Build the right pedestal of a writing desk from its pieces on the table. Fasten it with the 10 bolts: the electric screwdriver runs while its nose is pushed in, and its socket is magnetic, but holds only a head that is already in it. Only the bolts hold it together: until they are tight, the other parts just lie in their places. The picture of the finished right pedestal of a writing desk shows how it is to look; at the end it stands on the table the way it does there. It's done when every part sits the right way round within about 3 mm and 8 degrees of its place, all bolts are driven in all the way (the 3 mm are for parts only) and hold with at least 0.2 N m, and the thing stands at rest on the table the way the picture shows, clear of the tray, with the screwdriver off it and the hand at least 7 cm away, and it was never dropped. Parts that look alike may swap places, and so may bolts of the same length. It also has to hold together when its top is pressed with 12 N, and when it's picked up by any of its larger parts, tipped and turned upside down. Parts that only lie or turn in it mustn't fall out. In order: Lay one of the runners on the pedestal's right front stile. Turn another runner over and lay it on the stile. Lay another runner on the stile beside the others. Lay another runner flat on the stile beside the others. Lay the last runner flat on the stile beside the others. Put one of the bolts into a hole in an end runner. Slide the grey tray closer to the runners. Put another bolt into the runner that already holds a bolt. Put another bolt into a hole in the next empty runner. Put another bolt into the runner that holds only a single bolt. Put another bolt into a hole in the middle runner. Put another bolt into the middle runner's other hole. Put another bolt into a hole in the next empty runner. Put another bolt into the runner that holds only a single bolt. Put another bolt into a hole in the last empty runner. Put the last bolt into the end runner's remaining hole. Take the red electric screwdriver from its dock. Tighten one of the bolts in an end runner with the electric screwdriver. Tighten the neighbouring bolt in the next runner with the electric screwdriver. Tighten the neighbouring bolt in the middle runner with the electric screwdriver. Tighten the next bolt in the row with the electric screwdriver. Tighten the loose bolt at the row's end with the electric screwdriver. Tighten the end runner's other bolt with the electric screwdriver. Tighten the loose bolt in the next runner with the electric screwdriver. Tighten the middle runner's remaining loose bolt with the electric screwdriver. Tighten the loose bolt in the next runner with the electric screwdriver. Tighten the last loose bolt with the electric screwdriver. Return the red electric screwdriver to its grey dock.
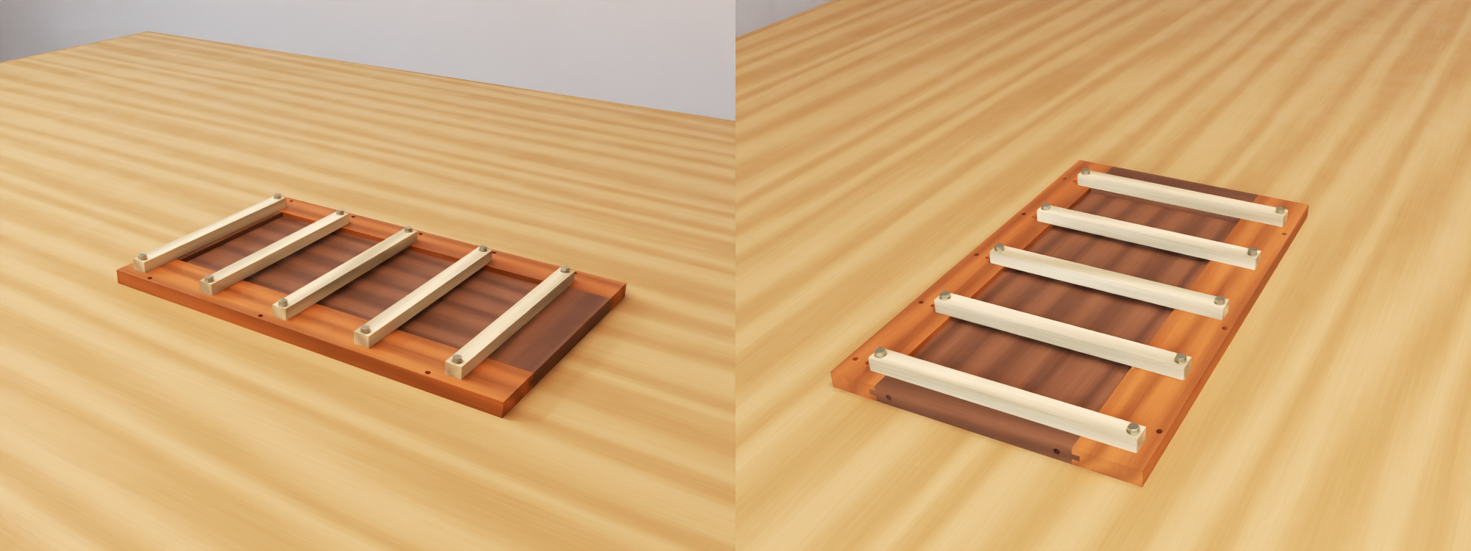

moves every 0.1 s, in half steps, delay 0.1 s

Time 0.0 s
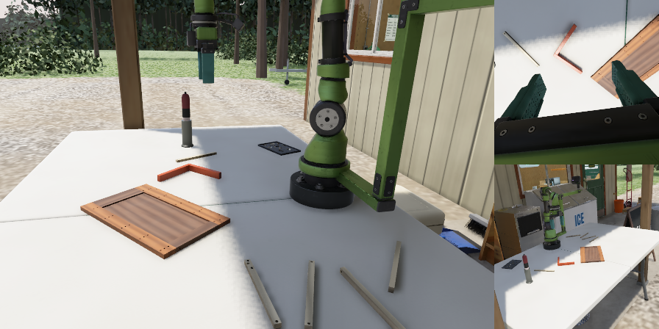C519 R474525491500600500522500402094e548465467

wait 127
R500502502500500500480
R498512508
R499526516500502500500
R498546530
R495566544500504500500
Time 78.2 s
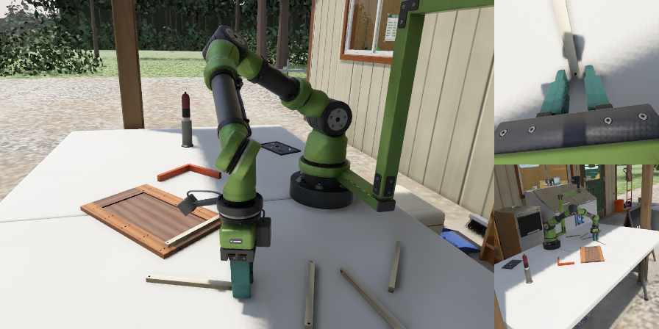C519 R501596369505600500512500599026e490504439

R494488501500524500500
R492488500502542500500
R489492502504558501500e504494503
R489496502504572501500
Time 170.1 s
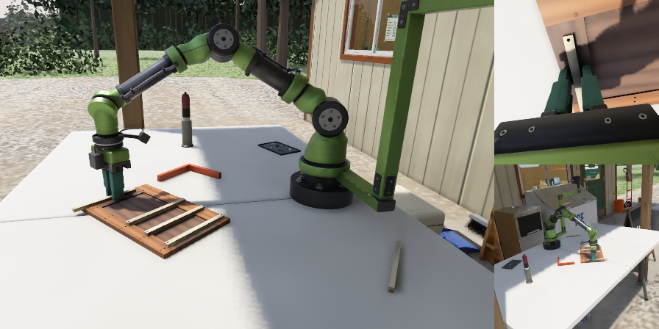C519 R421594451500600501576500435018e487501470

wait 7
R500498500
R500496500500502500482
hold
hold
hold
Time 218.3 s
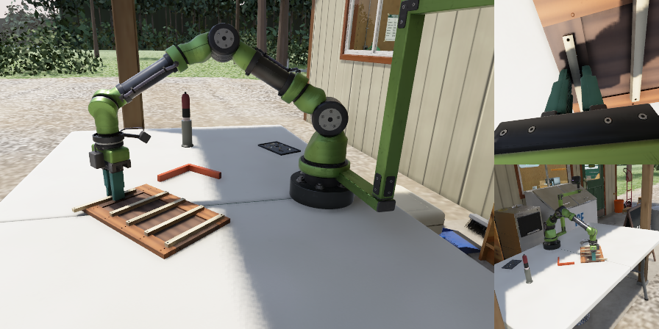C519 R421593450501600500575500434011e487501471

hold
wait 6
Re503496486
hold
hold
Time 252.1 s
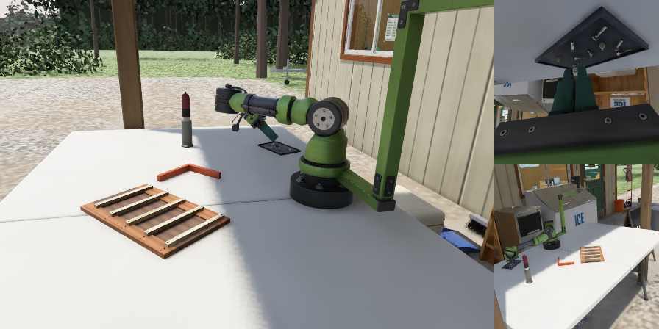C519 R529586571571567478515517597006e487540507

R417498437470460517500
R417498433470460517500
R421500427468458516500
R427500424469456514500
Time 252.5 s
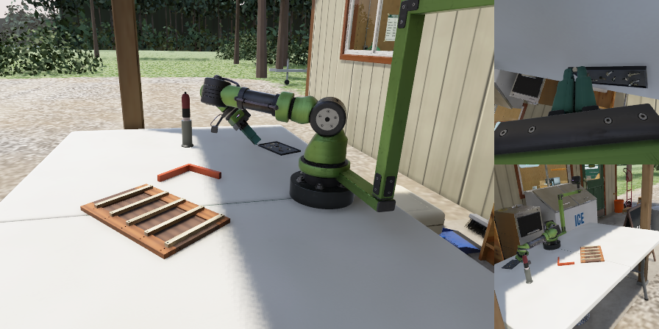C519 R511586557568572484482538591006e480532491

R432500419469454514500e490462418
R437500416469452514500
R440500413469450512500
R442500411469448512500
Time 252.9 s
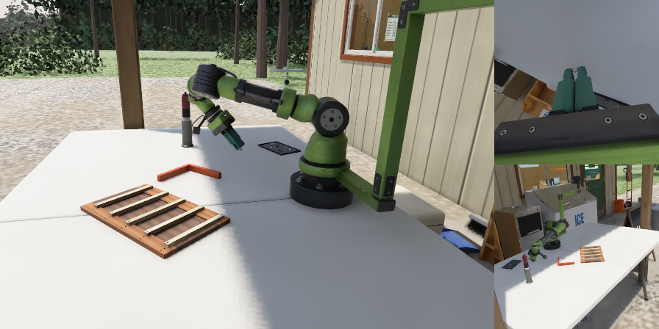C519 R496586540565576490449553568006e478523473

R445500410469446510500
R445500410469446510500
R449500408470446508500
R453498407470444506500
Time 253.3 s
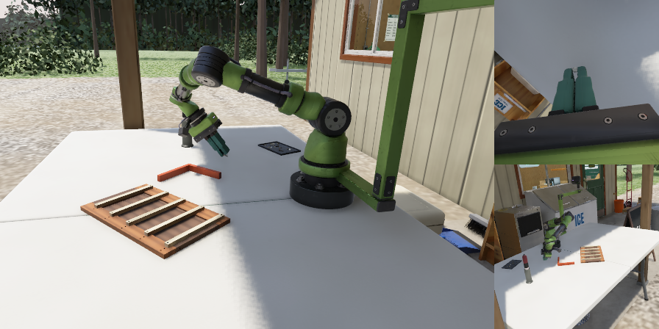C519 R484586521561579498424559529006e481513457

R457498406470442506500e532464439
R457498406470440506500
R458498404473438503500
R457496406473438501500
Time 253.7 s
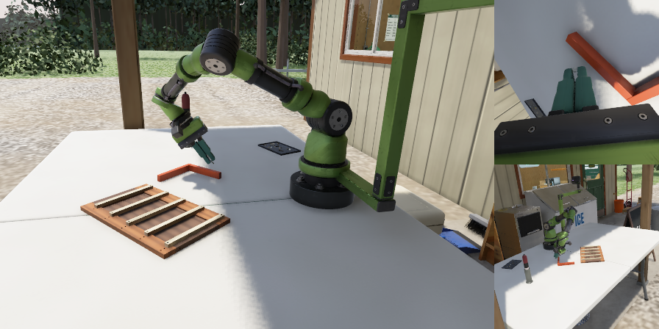C519 R475586500556583505419556481006e488504444

R460498404473440501500
R464500403474440499500
R469500400476440497500
R473500399478442498500
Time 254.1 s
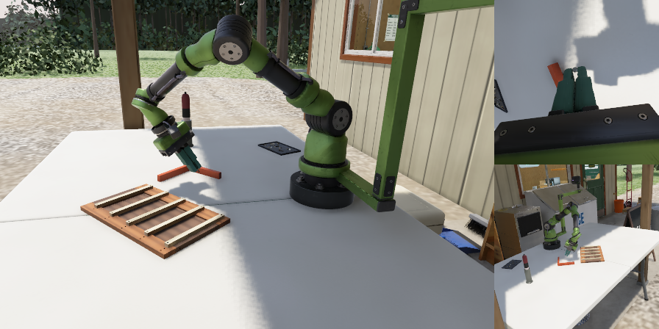C519 R466585480551585514439548437006e495499437

R473500399478442496500e523494468
R475502397479442494500
R478502396481444492500
R481500398481444492500
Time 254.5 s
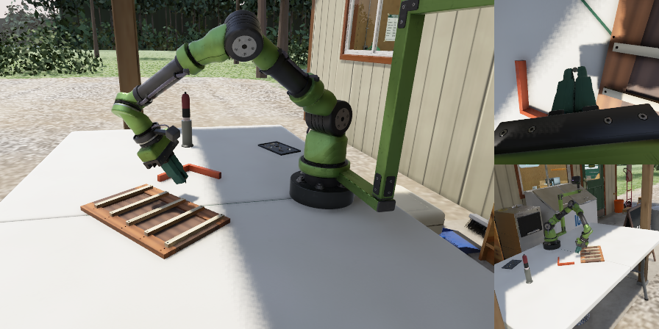C519 R461585458546586522475536410006e500497430

R488498398482444490500
R492498395484446491500
R499500394486448489500
R504500397486450489500
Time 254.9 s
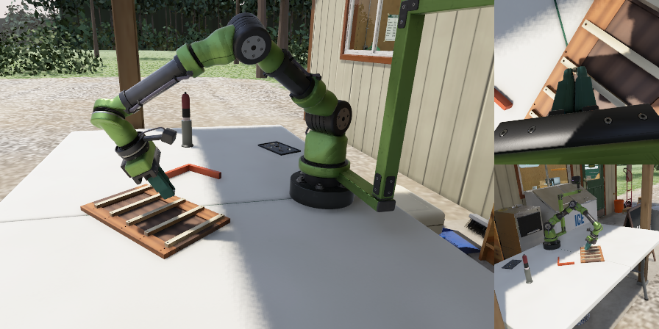C519 R457585436541586529516525404006e502499425

R510500400486452489500e511522465
R512502398488452487500
R514502399489452486500
R514502401489454486500
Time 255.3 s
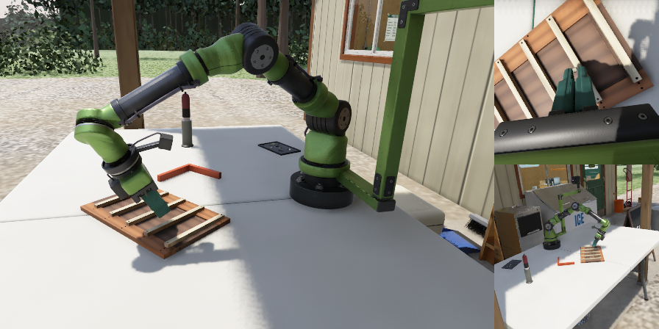C519 R459585413537586536552513416006e504504418

R511506414492460488500
R507508434494470491500
R504508458495480495500
R500510480496490497500
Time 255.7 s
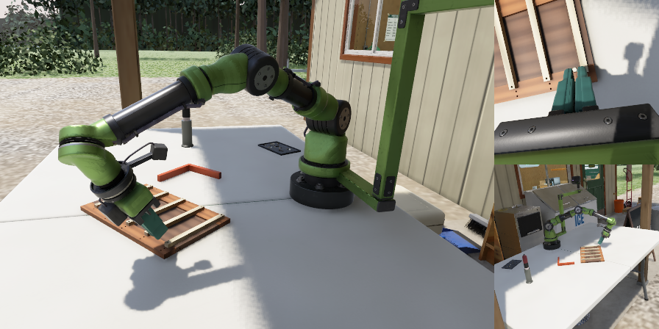C519 R461586395534585541575502434006e504513412

R500508492
hold
hold
hold
